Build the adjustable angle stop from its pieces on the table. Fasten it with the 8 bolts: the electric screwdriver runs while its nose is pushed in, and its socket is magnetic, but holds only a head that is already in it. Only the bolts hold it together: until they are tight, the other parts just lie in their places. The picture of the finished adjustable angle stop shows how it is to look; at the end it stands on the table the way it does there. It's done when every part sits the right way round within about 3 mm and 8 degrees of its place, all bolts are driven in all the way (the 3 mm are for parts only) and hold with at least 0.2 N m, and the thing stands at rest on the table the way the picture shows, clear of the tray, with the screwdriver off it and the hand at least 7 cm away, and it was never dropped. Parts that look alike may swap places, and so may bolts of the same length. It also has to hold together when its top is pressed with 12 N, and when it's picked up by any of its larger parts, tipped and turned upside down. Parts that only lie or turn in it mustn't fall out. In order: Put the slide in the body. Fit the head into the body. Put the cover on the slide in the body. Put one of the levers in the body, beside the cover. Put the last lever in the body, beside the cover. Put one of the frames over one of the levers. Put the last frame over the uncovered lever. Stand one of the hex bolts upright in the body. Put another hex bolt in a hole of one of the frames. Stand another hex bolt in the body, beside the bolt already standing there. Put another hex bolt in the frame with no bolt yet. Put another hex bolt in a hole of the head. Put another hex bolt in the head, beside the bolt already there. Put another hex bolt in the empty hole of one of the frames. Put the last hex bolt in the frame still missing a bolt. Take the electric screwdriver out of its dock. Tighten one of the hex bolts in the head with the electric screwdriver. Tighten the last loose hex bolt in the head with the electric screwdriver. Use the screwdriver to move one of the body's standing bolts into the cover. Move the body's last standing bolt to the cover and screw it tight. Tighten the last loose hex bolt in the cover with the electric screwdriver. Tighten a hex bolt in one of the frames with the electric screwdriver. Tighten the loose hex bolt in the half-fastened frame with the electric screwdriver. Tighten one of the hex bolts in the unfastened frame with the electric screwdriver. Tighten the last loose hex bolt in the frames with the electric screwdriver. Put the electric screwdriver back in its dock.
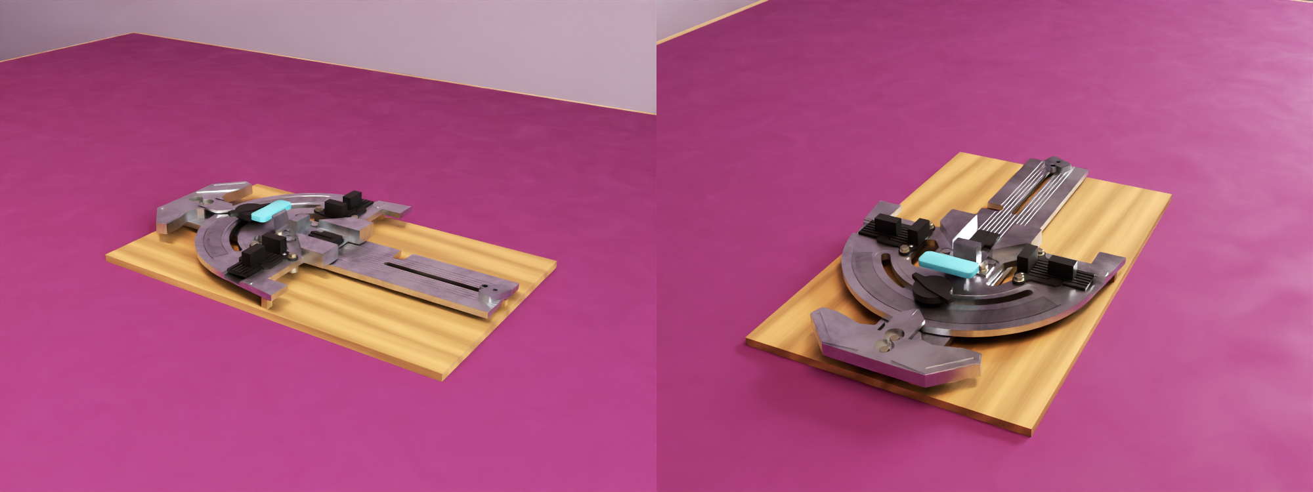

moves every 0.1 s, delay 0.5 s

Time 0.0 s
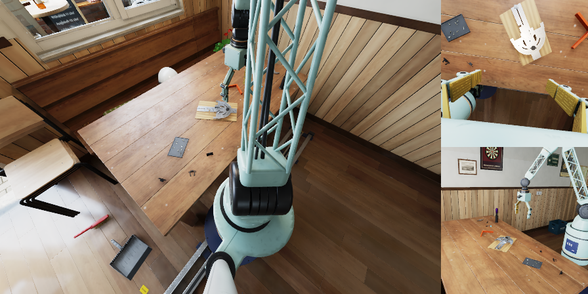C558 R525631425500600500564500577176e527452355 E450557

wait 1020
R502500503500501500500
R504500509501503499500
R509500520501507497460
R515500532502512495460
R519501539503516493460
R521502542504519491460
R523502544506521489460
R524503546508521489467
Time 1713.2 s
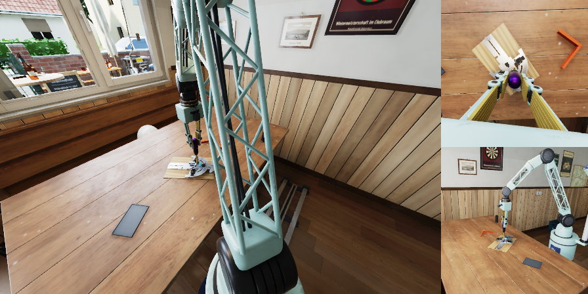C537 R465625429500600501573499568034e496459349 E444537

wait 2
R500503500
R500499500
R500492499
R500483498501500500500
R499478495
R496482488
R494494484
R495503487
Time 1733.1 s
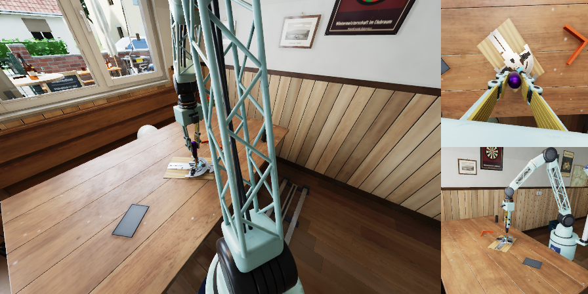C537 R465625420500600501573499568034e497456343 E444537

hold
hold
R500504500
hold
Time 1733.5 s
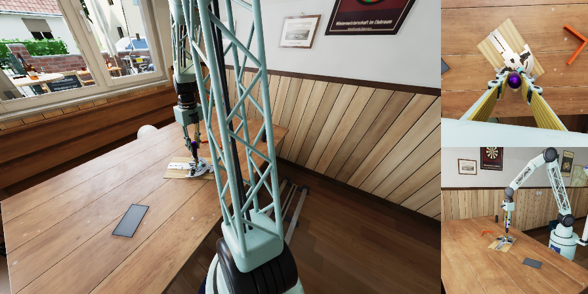C537 R465625420500600501573499568034e496456343 E444537

hold
hold
hold
R500504500
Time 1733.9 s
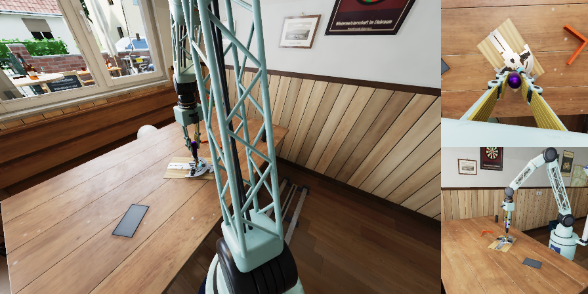C537 R465625420500600501573499568034e496456344 E444537

hold
hold
R500505500
hold
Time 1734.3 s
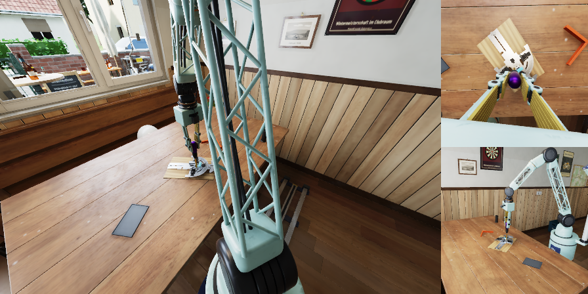C537 R465625420500600501573499569034e496456344 E444537

hold
hold
hold
hold
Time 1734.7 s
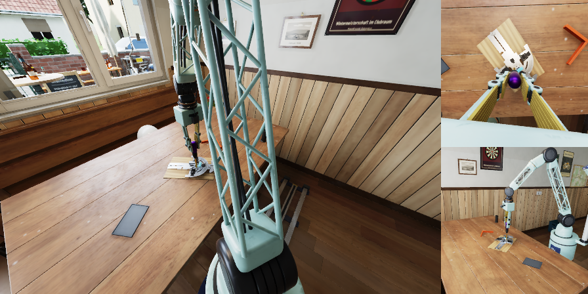C537 R465625421500600501573499568034e496457344 E444537

hold
hold
hold
hold
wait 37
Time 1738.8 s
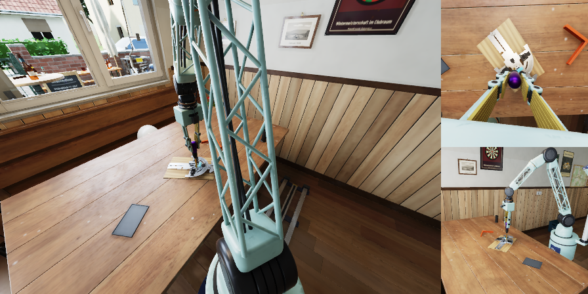C537 R465625421500600501573499568034e496457344 E444537

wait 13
R500501500
R500496499
R500489498
R499482497501500501500
R498480493
R498487488
R498498488
R498504493
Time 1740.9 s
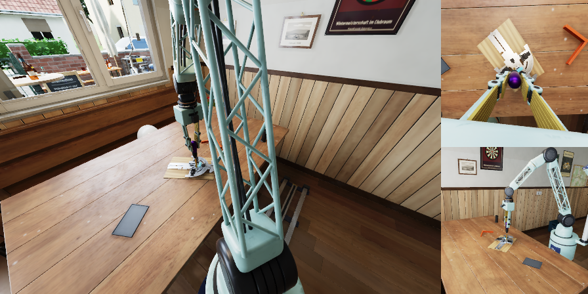C537 R465623420500600501573499568034e497456342 E444537

R498505498
R499502499498500500500
hold
hold
